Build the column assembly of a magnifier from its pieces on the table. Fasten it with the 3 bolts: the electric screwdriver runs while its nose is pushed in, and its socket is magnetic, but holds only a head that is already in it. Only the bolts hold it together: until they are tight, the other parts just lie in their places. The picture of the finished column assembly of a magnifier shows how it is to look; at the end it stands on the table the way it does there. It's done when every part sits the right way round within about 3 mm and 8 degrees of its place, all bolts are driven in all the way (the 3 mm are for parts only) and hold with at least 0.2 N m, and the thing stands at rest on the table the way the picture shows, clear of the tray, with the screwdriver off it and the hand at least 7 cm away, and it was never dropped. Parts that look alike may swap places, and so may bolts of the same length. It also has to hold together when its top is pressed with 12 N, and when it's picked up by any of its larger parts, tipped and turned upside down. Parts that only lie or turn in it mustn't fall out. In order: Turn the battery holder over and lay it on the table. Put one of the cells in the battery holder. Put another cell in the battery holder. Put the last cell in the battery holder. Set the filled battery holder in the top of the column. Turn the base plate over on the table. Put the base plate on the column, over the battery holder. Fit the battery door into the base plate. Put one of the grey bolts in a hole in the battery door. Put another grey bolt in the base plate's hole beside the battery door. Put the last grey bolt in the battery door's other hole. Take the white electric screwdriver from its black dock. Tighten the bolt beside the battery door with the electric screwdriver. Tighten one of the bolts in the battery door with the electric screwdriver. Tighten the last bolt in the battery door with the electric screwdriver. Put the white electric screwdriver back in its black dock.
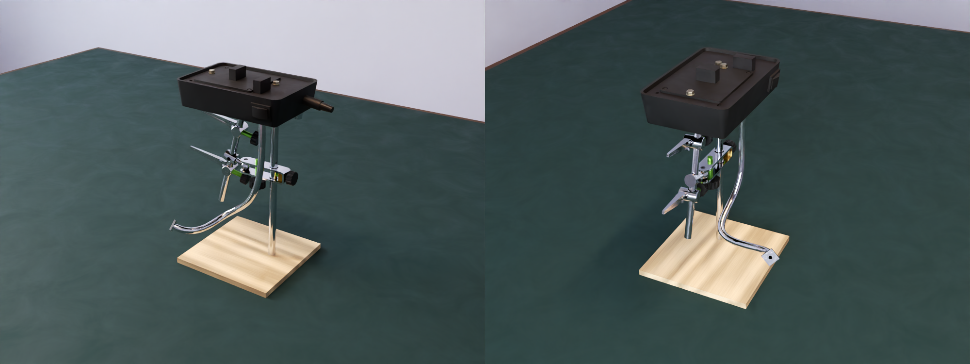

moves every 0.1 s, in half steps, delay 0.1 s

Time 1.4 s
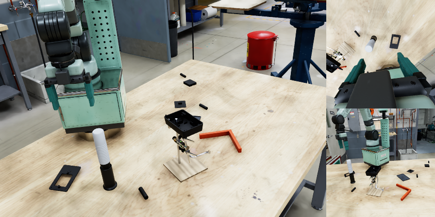C529 R422602445500600500400500493094e407498511

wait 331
R504498502
R514496504500498500500
R532492507500494500500
R554488511500490500500
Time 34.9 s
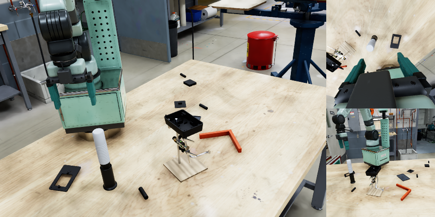C529 R425601446500600500400500491094e408498512

R576488517500486500500
R592492520500484500500
R602498522500482500500
R604504522500482500500
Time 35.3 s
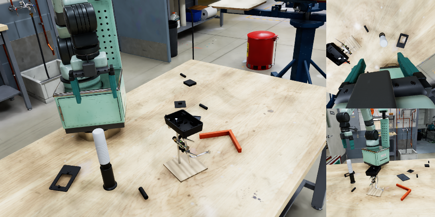C529 R444599450500600500402500480094e412498512

R604510522500482500500
R600518520500482498500
R600524520500482498500
R598530522500484500500
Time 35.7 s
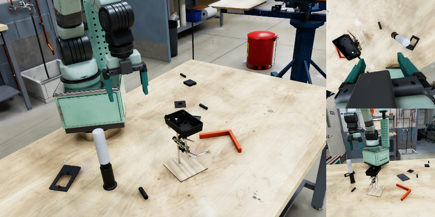C529 R467603455500600500406500467094e421501506

R594536522500484500500
R596542522500482498500
R592546518500484498500
R586550518500486500500
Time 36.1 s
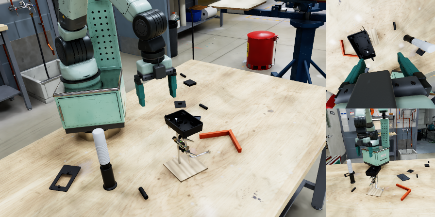C529 R488612459500600500411500455094e433508499

R574552517500486500500
R556552511500490498500
R538548507500494498500
R518538504500496500500
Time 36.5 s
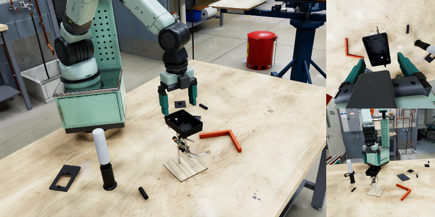C529 R500623462500600500414500449094e444515494

R506528502
R502516500
R500510500
hold
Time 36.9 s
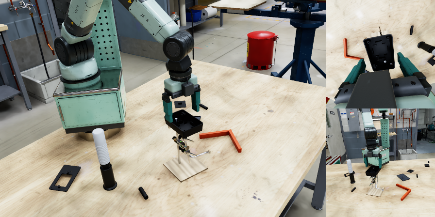C529 R501627462500600500415500448094e446517493

hold
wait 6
R500502500
R500506500
R498514500
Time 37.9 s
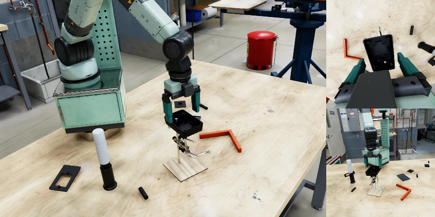C529 R501628462500600500415500448094e446518493

R498518498
R498522498
R498526498
R500522500
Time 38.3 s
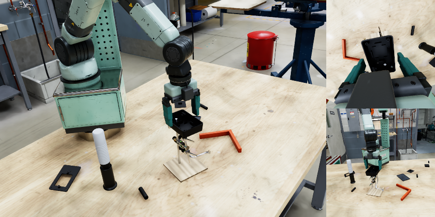C529 R501632462500600500415500448094e448520491

R500516500
hold
hold
R500500500500500500460
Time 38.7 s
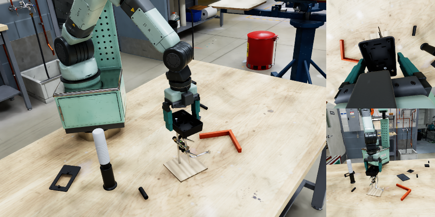C529 R501635462500600500415500448094e448521491

R500500500500500500460
R500500500500500500460
R500500500500500500460
R500500498500500500490
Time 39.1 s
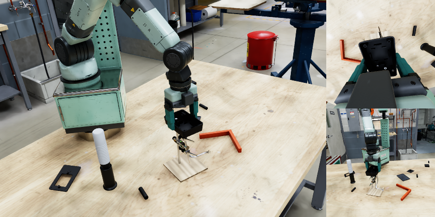C529 R501635462500600500415500448079e448521491

R500500498500500500490
R500500500500500500490
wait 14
R500498498
R500498498500502500500
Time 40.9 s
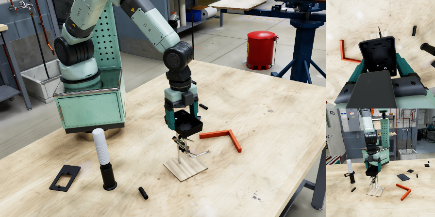C529 R501635462500600500415500448079e448521491

R500496500500504500500
R500496500498510500500
R500494500500520500500
R500496500500528500500
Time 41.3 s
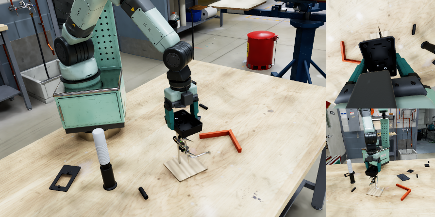C529 R501635462500600500411500455079e449520492

R500496500500530500500
R500498500500528500500
R500498500500526500500
R500500500500518500500
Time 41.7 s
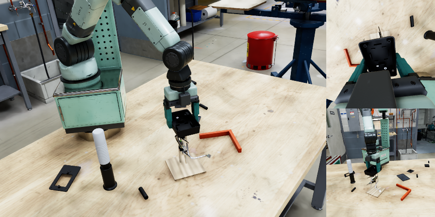C529 R501634462500600500403500476079e450520493

R500502500500510500500
R500502500
R500502502
hold
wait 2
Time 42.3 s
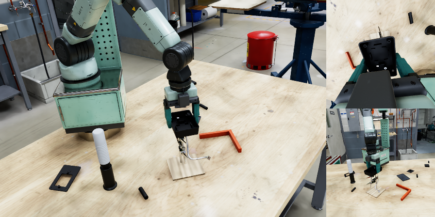C529 R501635462500600500402500480079e450520494

hold
R500502500
R500502500500500500515
hold
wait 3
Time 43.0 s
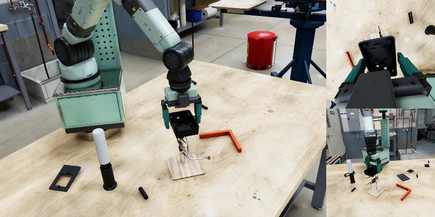C529 R501635462500600500402500480094e450520494

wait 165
R500494500
R500488500
R500480500
R502470502
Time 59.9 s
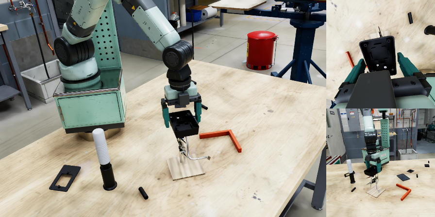C529 R501633462500600500402500480094e449519494

R508460506498494500500
R514458512498488500497
R526458526496478498500
R541462537492468496494
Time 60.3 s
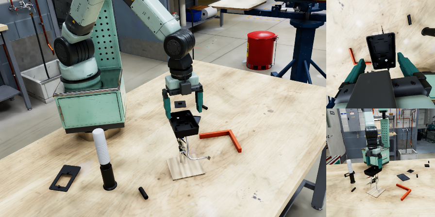C529 R504624465501600498404500471093e447515498

R553470549490458496505
R559478557490450494497
R559488561490448494500
R557494565490448492496
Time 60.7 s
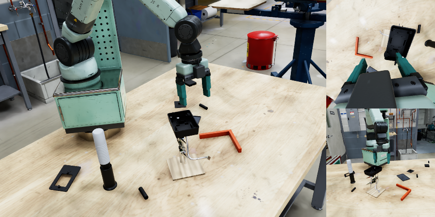C529 R516619477506599492420500440085e449514504

R555504567492450490500
R551512571492450490497
R547520575494450490500
R547522579494450490497
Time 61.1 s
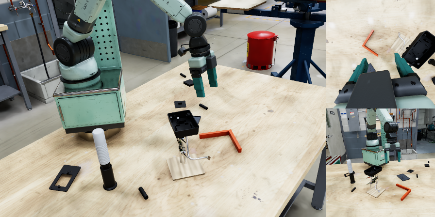C529 R527621492517598490449500414078e453515509

R545522579496450488500
R541522581496450488497
R538522587498448488500
R536520589500448488497
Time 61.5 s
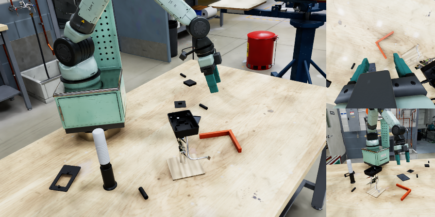C529 R536626510528596496484500401072e457517511

R534520589500448486500
R530522589500450486497
R524522590502452488500
R520520594504450490500
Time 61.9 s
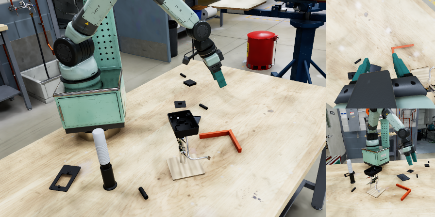C529 R543631530536593508523500403066e463521511

R516520596506450488500
R512522600506450488500
R506524600508450490500
R502524600508450490500
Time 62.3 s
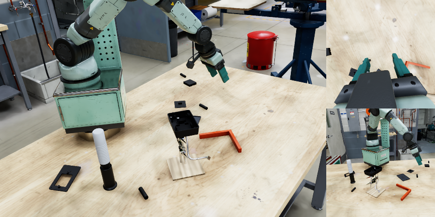C529 R545636552537589527558500419066e469530508

R500524600508450490500
R496528604510448492500
R490528600512450494500
R484528598512450494500
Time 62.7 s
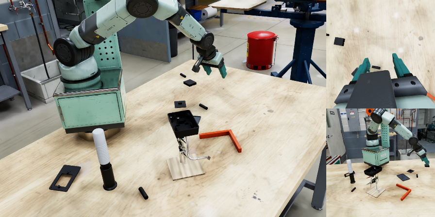C529 R544641574529584545584500446066e477544504

R480530600512450494500
R478532598512450496500
R472534601512450498500
R468534597512450498500
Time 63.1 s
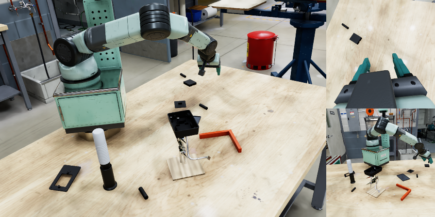C529 R539648596511579560598501482066e486566504

R466534595512452498500
R462536595512452500500e525604550
R458536591512452502500
R454538589512452502500
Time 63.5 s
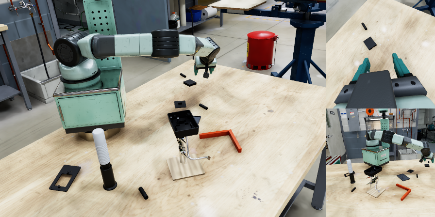C529 R531656616488574566598501518066e491587515

R451540585512454502500
R453542575510456504500
R463540559508466504500
R471540545506476502500
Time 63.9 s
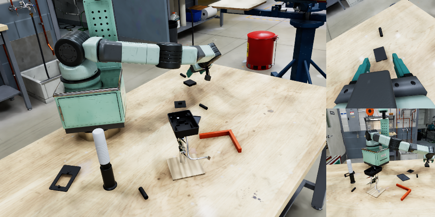C529 R521664632465568564588500548066e492601534

R482536524504486500500
R492530512502494500500
R500520502
R500514500
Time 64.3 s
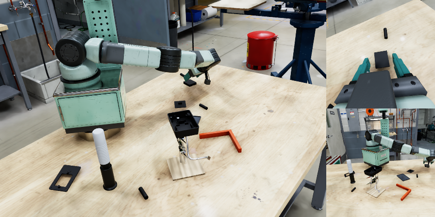C529 R519671635460567563584500554066e491607540

hold
hold
hold
R500500500
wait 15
R500502500
R500508500
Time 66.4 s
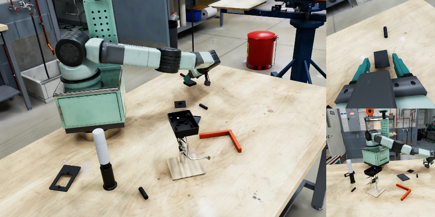C529 R519672635460567563584500554066e491607540

R500514498
R500518498
R500520498
R500520500
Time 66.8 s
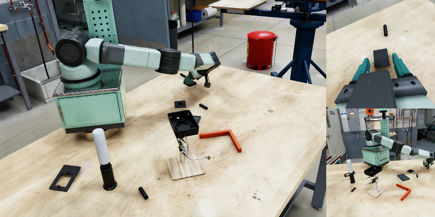C529 R519675635460567563584500554066e491609541

R502516500
R500510500
R500504500
hold
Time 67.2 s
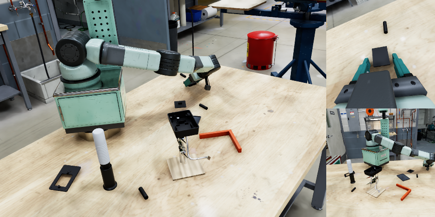C529 R519678635460567563584500554066e490611542

R500500500500500500494
hold
hold
R500500500500500500494
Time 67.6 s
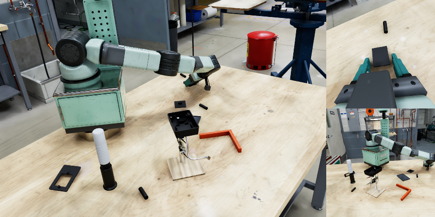C529 R519678635460567563584500554060e490611542

hold
R500500500500500500494
hold
R500500500500500500494
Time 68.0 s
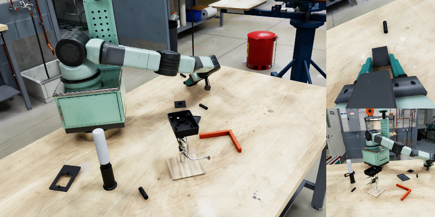C529 R519678635460567563584500554051e490611542

hold
R500500500500500500494
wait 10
R500496500
R500492500
R502484500
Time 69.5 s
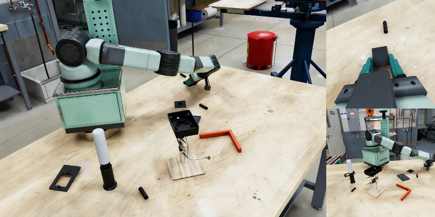C529 R519678635460567563584500554048e490610542

R500474498
R502468488496502498500
R508468474490504494500
R511476452482506490500e509450454
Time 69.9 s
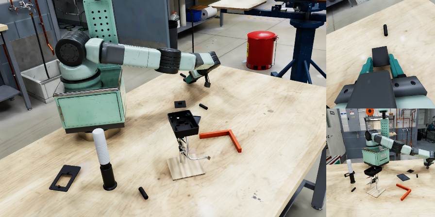C529 R520672633462569562585500553048e492604537

R515484426472508484500
R518488408466510481500
R520486396462512481500
R522486390460512481500e495404462
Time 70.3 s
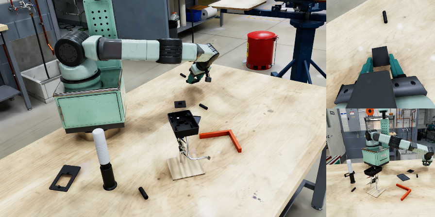C529 R523668617475584548588500547048e493586525

R522488392458512481500
R520488394458512483500
R522486392456512483500
R522488392458510485500e486432506
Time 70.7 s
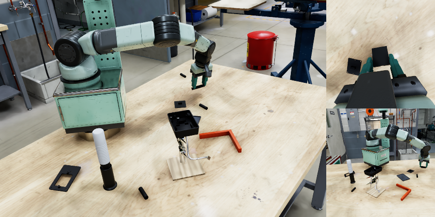C529 R528666593491597521593500538048e491567522

R522488390456510485500
R520490392456512485500
R520490392456512485500e490462520
R520492394456512487500
